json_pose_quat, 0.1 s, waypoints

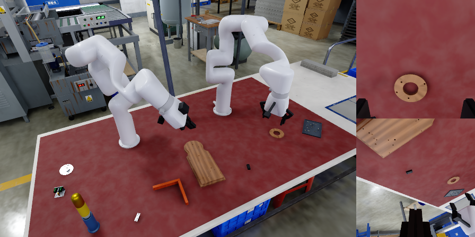R 431 -102 303, 11 59 -80, -79 54 29, 0. L 433 386 158, -2 4 -100, -94 -34 1, 89. Camera 1057 -404 858, -74 30 -60, 41 91 -6
{"right": {"position": [0.431, -0.102, 0.303], "rotation": [0.182, -0.404, 0.859, 0.256], "gripper": 0.000}, "left": {"position": [0.433, 0.386, 0.158], "rotation": [0.010, -0.817, 0.576, 0.021], "gripper": 0.089}}

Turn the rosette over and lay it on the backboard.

{"right": {"position": [0.437, -0.088, 0.288], "rotation": [0.142, -0.179, 0.907, 0.352]}, "left": {"position": [0.423, 0.442, 0.113], "rotation": [0.008, -0.914, 0.406, 0.024]}}
